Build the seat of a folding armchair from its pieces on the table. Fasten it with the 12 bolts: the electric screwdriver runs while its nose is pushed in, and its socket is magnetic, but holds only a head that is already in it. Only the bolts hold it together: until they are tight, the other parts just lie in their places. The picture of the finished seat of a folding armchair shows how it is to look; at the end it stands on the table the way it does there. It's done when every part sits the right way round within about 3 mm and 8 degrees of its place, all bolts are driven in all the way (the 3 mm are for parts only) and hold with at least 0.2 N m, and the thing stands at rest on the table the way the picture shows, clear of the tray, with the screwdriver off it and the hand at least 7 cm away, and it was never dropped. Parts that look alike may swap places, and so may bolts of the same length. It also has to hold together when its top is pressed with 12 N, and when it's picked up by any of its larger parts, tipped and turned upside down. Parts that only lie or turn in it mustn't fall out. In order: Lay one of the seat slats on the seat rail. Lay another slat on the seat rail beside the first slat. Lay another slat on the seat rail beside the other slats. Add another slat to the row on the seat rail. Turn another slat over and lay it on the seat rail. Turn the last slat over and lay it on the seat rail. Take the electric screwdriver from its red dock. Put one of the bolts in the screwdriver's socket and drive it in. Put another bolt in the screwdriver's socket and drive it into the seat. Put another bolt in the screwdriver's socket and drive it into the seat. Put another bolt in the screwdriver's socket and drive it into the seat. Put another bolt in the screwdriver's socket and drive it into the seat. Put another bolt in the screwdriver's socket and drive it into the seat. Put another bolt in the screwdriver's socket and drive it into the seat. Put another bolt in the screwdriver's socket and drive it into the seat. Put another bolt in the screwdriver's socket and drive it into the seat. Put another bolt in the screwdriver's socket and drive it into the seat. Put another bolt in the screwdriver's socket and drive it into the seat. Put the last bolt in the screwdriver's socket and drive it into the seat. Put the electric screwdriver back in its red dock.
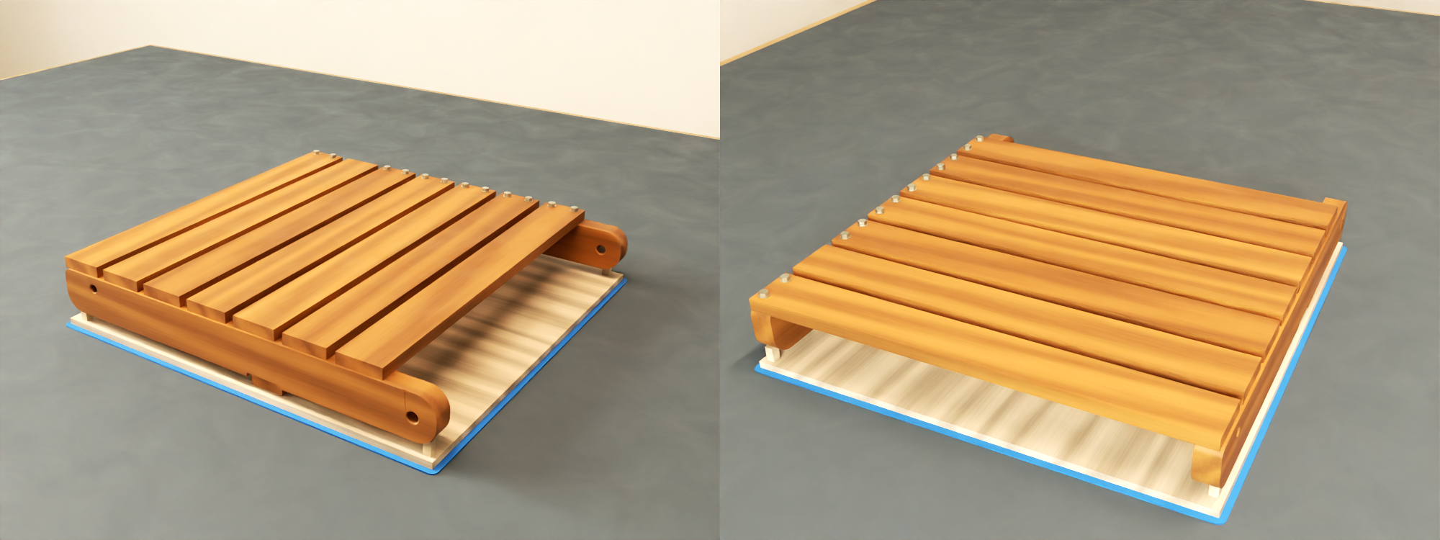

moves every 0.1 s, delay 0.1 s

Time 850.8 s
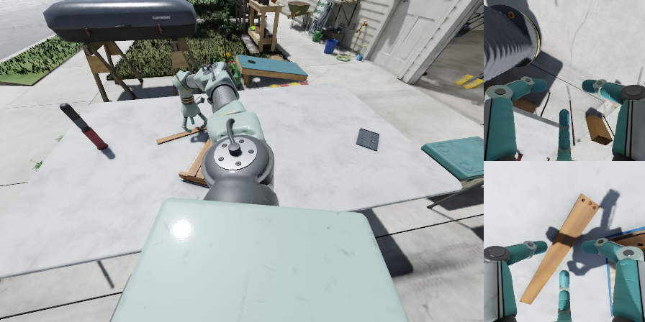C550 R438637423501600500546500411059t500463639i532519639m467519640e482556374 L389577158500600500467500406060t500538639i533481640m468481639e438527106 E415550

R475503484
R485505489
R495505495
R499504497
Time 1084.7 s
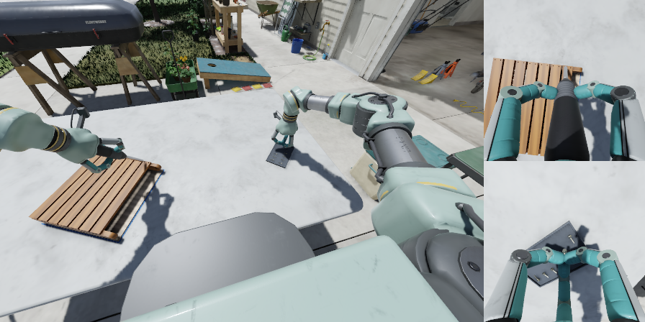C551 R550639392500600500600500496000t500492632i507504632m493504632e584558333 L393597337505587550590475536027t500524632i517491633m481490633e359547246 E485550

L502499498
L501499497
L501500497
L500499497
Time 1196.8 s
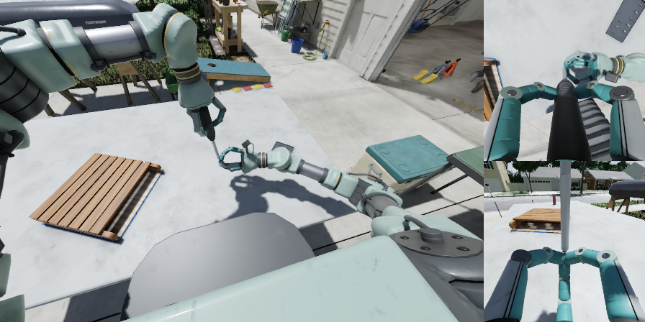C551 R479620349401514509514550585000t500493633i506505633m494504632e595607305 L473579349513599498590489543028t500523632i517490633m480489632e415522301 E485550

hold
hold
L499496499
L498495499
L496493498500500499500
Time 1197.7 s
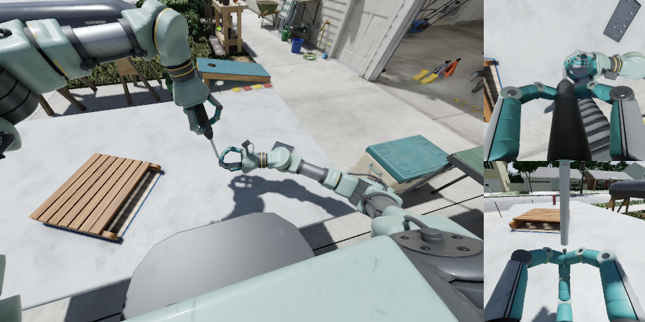C551 R478620349401513509514550585000t500493633i506505633m494504632e595607305 L470577349519598498589484543028t500523632i517490633m480489632e410523299 E485550

L472498497498500482500
L474498498499500482500
L478499498499500485500
L483499498499500489500
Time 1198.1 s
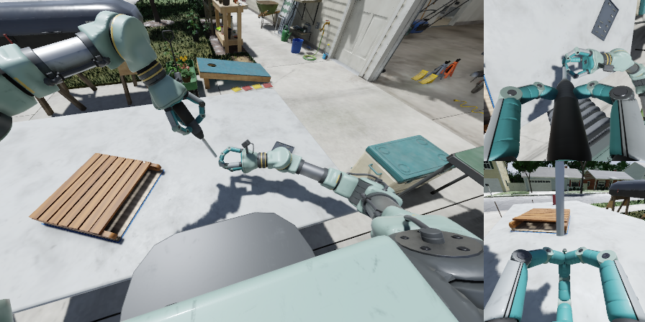C551 R479620349401514509514550585000t500493633i506505633m494504632e595607305 L461577348541591496583465543028t500523632i517490633m481489632e396532294 E485550

L490499498499500493500
L496498499
hold
hold
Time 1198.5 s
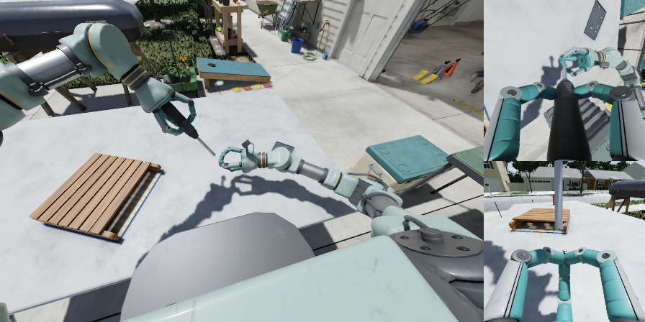C551 R479620349401514509514550585000t500493633i506505633m494504632e595607305 L456577348551586495578456544028t500523632i517490633m481489632e391536291 E485550

hold
hold
hold
hold
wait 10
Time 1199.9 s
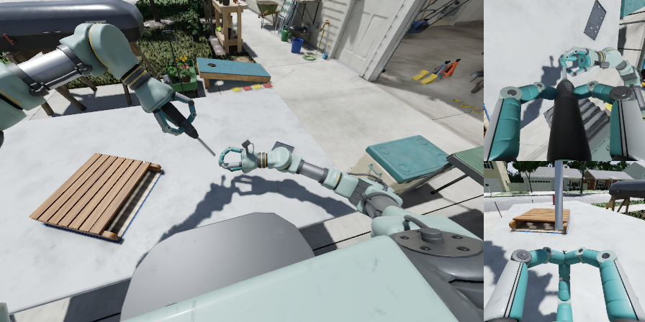C551 R479620349401514509514550585000t500493633i506505633m494504632e595607305 L456577348551586495579456544028t500523632i517490633m481489632e391536291 E485550

hold
Li481510485
hold
hold
Li481511485
hold
Lm519512485
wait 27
Lm520511485
L500499500
L502503503
L503506505
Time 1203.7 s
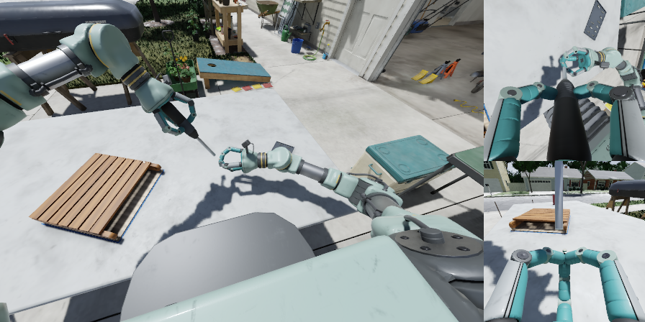C551 R479620349401514509514550585000t500493633i506505633m494504632e595607305 L456577348551586495578456544028t500523632i517490633m480489632e391536291 E485550

L503506504
L503505501
L503505498
L503504498
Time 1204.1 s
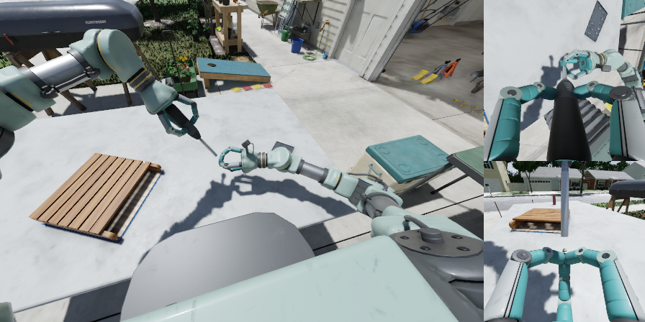C551 R479620349401514509514550585000t500493633i506505633m494504632e595607305 L457580350551586494579456544028t500523632i517490633m480489632e393538293 E485550

L502502498
L502501499
L501500499501500501500
L502499499501500502500
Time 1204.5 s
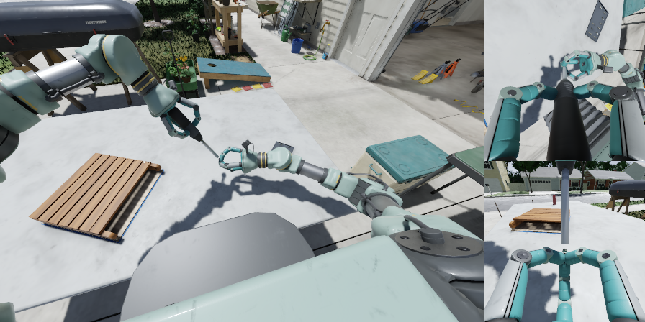C551 R479620349401514509514550585000t500493633i506505633m494504632e595607305 L458582350551586495578456544028t500523632i517490633m480489632e393539293 E485550

L502497498
L503497498500500501500
L502497498500500501500
L503497498500500502500
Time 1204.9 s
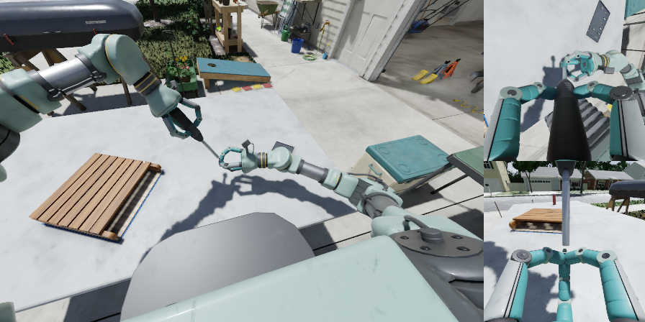C551 R479620349401514509514550585000t500493633i506505633m494504632e595607305 L459582350549587495579457543028t500523632i517490633m480489632e394538294 E485550

L505496498500500503500
L508494497501500505500
L510493497501500508500
L512492497501500510500
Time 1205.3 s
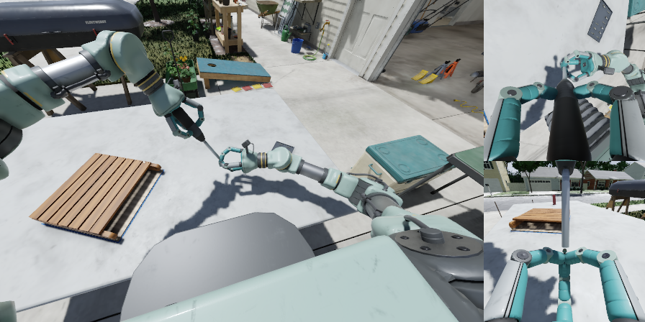C551 R479620349401514509514550585000t500493633i506505633m494504632e595607305 L461582350546589495581461543028t500523632i517490633m480489632e396537295 E485550

L514492497501500512500
L515492497501500513500
L516493496501500513500
L516494496501500512500
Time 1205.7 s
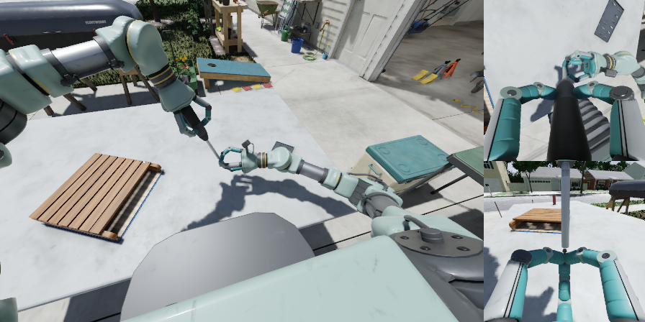C551 R479620349401514509514550585000t500493633i506505633m494504632e595607305 L466580350532595496586473543028t500523632i517490633m480489632e403530298 E485550

L515494497502500512500
L512494498502500510500
L509495499501500507500
L506496499500500504500
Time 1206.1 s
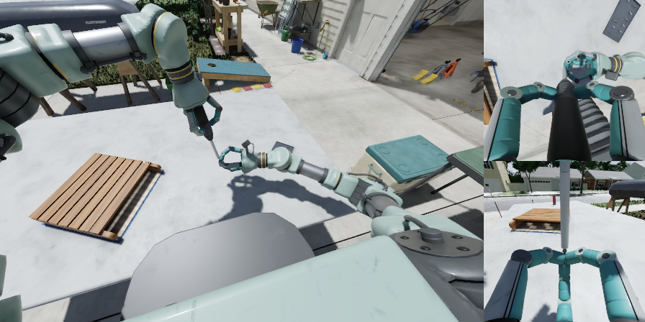C551 R478620349401514509514550585000t500493633i506505633m494504632e595607305 L471579349517599498589486543028t500523632i517490633m480489632e412523300 E485550

L502498498
L500498498500500501500
hold
hold
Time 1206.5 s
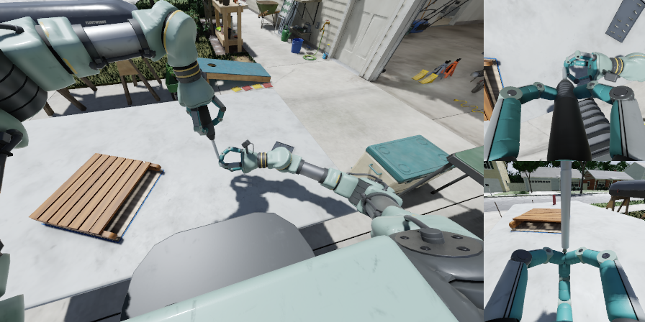C551 R478620349401514509514550585000t500493633i506505633m494504632e595607305 L473578349513599498590489543028t500523632i517490633m480489632e415522301 E485550

hold
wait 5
L499499498
hold
hold
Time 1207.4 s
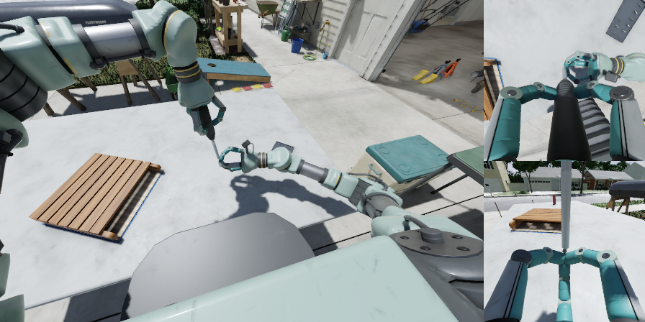C551 R478620349401514509514550585000t500493633i506505633m494504632e595607305 L473578349513599498590489543028t500523632i517490633m480489632e415522301 E485550

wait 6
L499497499
hold
L499496498
L497494498500500498500
L493493498500500496500
L485494498500500491500
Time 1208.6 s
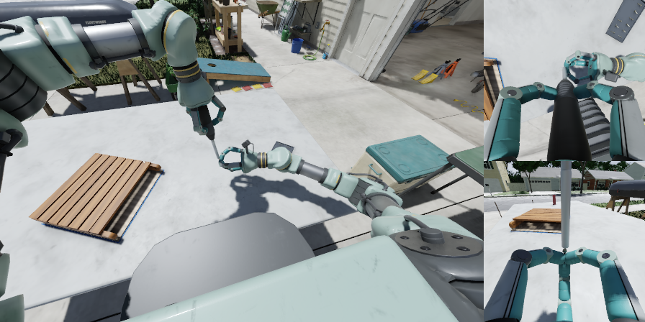C551 R478620349401514509514550585000t500493633i506505633m494504632e595607305 L473578349513599498590489543028t500523632i517490633m480489632e415521301 E485550

L477497497499500486500
L472499497499499483500
L471500497498500482500
L473499496498500483500m519512485
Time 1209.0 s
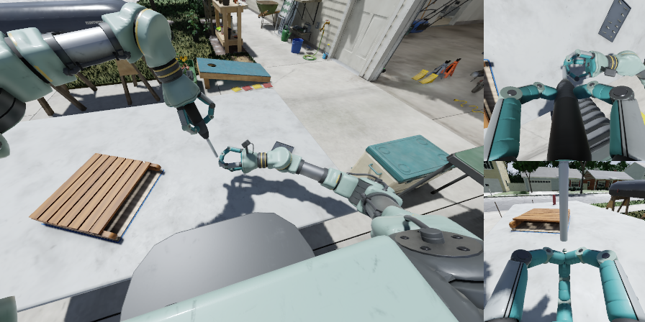C551 R478620349401514509514550585000t500493633i506505633m494504632e595607305 L466577349529596497587475543028t500523632i517490633m480489632e403527297 E485550

L476498497499500484500
L483498497499500487500
L489498498499500491500
L495498498
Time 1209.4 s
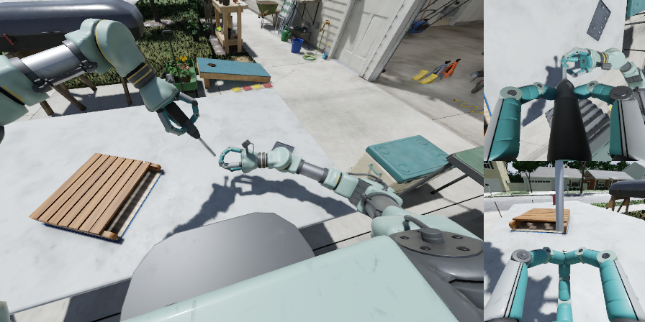C551 R479620349401514509514550585000t500493633i506505633m494504632e595607305 L457577348548588495580459544028t500523632i517490633m480489632e392535292 E485550

hold
hold
hold
hold
hold
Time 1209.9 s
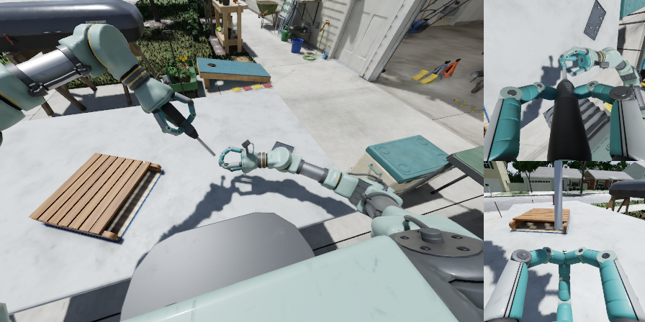C551 R479620349401514509514550585000t500493633i506505633m494504632e595607305 L456577348551586495578456544028t500523632i517490633m480489632e391536291 E485550

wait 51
L500498500
L500501504
L501504506
L502507505m520511484
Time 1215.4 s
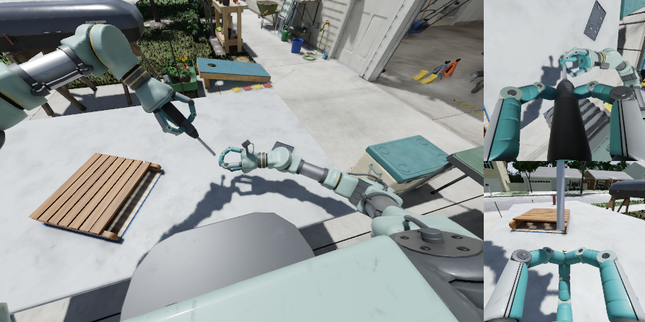C551 R479620349401514509514550585000t500493633i506505633m494504632e595607305 L456578349551586495578456544028t500523632i517490633m480489632e391536292 E485550

L504507502
L503506499
L502505498
L502503498
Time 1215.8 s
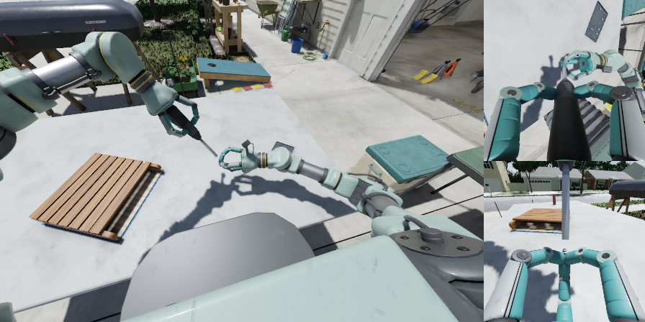C551 R479620349401514509514550585000t500493633i506505633m494504632e595607305 L457581351551586495578456544028t500523632i517490633m481489632e393538293 E485550

L503502498
L503500498501500501500
L502499498501500502500
L502497498
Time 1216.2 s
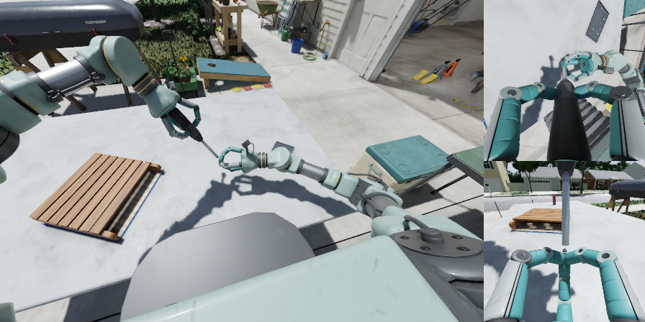C551 R479620349401514509514550585000t500493633i506505633m494504632e595607305 L458583350551586495579456544028t500523632i517490633m481489632e393539293 E485550

L503497498500500501500
L503497498500500501500
L504497498500500502500
L505495498500500503500
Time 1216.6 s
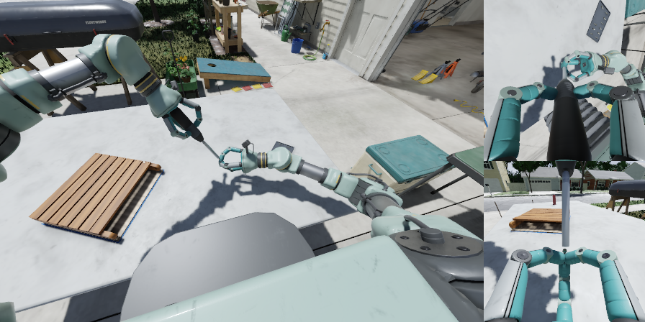C551 R479620349401514509514550585000t500493633i506505633m494504632e595607305 L459583350549587495579458544028t500523632i517490633m481489632e394538294 E485550

L507494498500500505500
L509493497501500508500
L512492497501500510500
L515492496501500511500
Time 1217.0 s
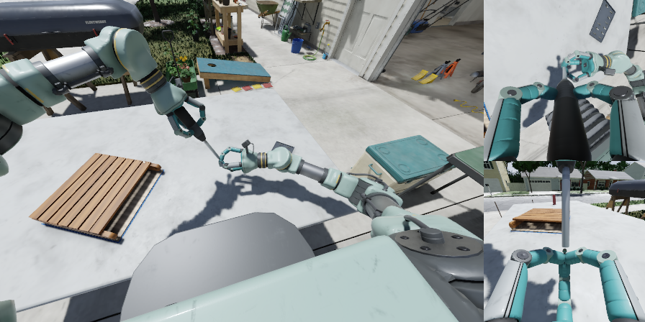C551 R479620349401514509514550585000t500493633i506505633m494504632e595607305 L462581350542591496582464544028t500523632i517490633m481489632e397535295 E485550

L517491497502500512500
L517493496502500513500
L517493496501500513500
L515495497501500512500
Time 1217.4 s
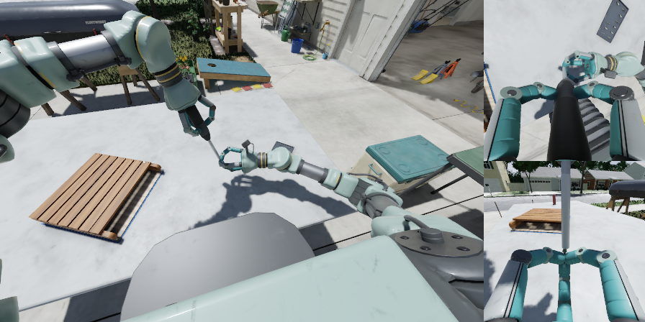C551 R479620349401514509514550585000t500493633i506505633m494504632e595607305 L468579349527596497587477543028t500523632i517490633m481489632e405528298 E485550

L512495498501500510500
L508497498501500508500
L505497498501500505500
L502498498
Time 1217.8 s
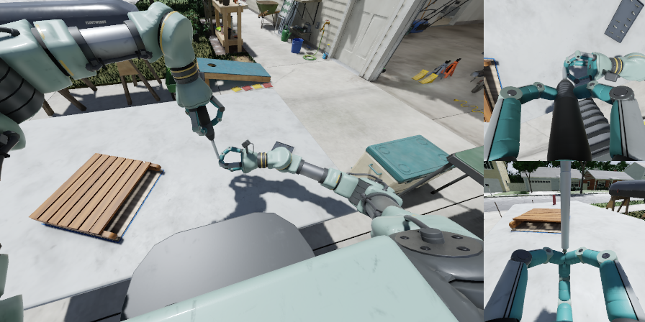C551 R478620349401514509514550585000t500493633i506505633m494504632e595607305 L472579349515599498589487543028t500523632i517490633m481489632e413522301 E485550

hold
hold
Lm520512484
hold
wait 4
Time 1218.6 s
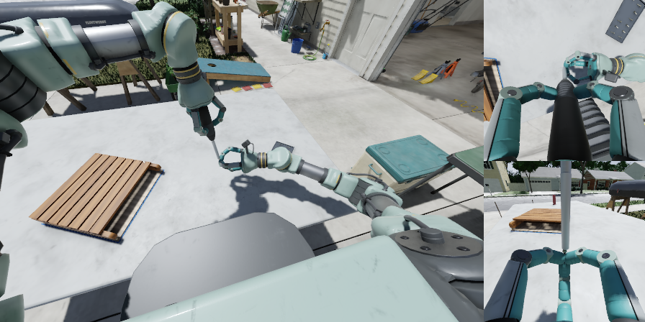C551 R478620349401514509514550585000t500493633i506505633m494504632e595607305 L473579349513599498590489543028t500523632i517490633m480489632e415522301 E485550

hold
L499499499
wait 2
L500498498
hold
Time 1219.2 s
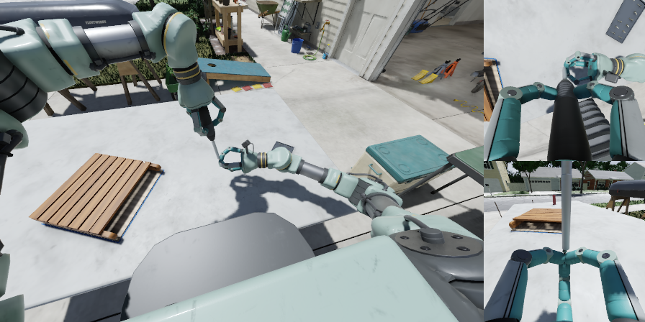C551 R478620349401514509514550585000t500493633i506505633m494504632e595607305 L473579349513599498590489543028t500523632i517490633m480489632e415522301 E485550

hold
hold
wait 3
L500498503496498502500
L503498508492495504500
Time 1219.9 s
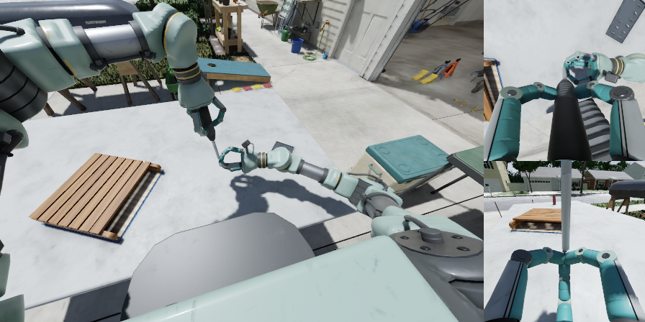C551 R479620349401514509514550585000t500493633i506505633m494504632e595607305 L473579349513599498590489543028t500523632i517490632m480489632e415522301 E485550

R500498499 L508498509492492507500
L513498507494491510500
L516498500499490513500
L517497492504489514500
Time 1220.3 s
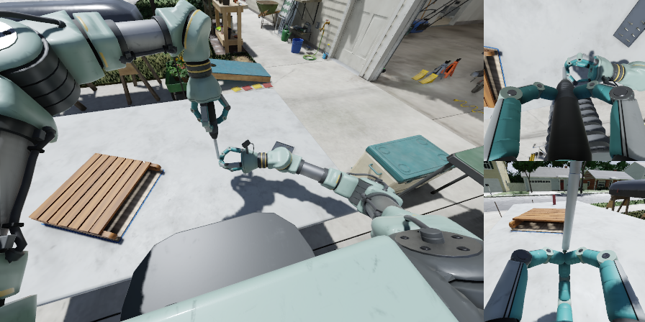C551 R479620349401514509514550585000t500493633i506505633m493504632e595607305 L476579353504599489585503553028t500523632i517490632m481489632e427521304 E485550

Ri495496496 L513498484510488511500
Rt500505497m505497496 L507498480514487506500
Ri494496495m506496496 L498498479515487498500
Rt500506496i493495494m507496495 L489498482513487491500
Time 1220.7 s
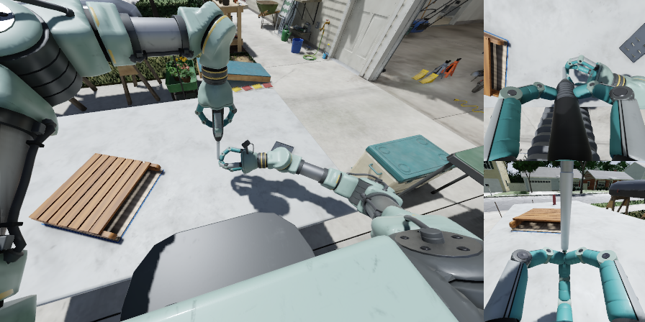C551 R478620349401514509514550585000t500493633i506505633m493504632e594607305 L481579348492600502575505566028t500523633i517490632m480489632e431516304 E485550

L481499490506487486500
L479500499499488484500
L483500509492488487500
L489499515487487492500
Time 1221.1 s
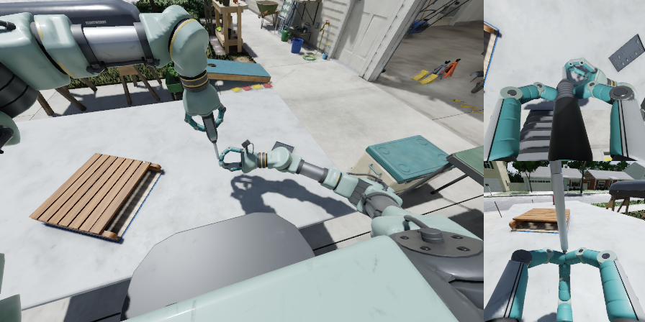C551 R479620350401514509514550585000t500493633i506505633m493504632e595607305 L475579346508599508562489578028t500523633i517490632m480489632e415519300 E485550

L500499518485487500500
L510499516486488507500
L518498508492488513500
L520498499499488516500
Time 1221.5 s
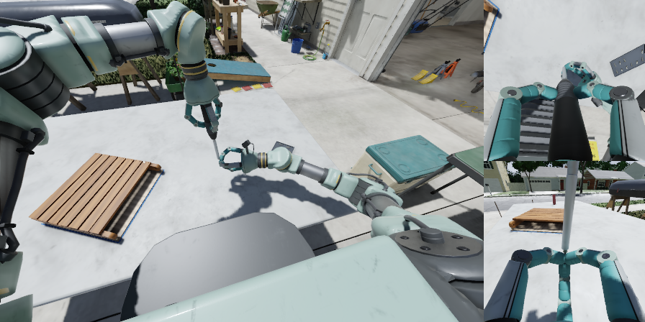C551 R479620349401514509514550585000t500493633i506505633m493504632e595607305 L476579352507599491548505588028t500523632i517490632m480489632e422522303 E485550

L516498488507487514500
L508500480513487509500
L497500478516488501500e470500494
Rm508495494 L488501479515488494500
